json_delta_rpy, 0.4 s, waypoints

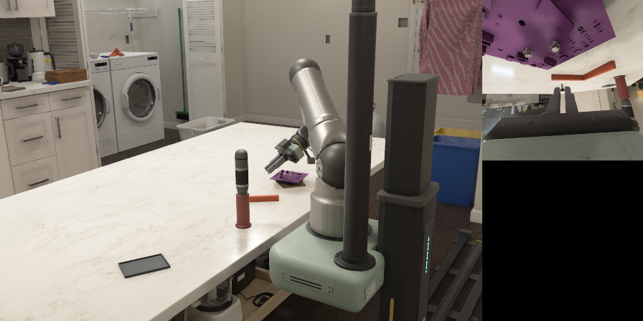R 465 -345 73, 42 72 -55, -86 51 0, 9. Base. Camera -466 1115 604, 56 -78 -28, -82 -58 -3

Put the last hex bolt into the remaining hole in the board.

{"arm": {"position": {"x": -29.1, "y": -78.7, "z": -6.1}, "rotation": {"roll": 7.4, "pitch": -4.1, "yaw": -7.3}, "grip": 0.06}}
